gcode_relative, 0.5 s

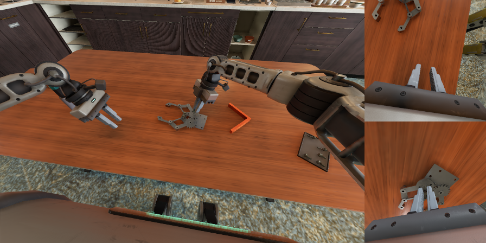R 522 -1 813, -15 27 -95, -86 -52 -1, 10. L 360 302 863, 0 -43 -90, -100 0 0, 24. Base. Head 8 52. Camera 114 10 1229, 61 8 -79, 14 -99 0

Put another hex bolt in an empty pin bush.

T1 G91 G1 X0.1 Y-0.7 Z-2.4 A0.0 B0.0 C0.0 S0.2
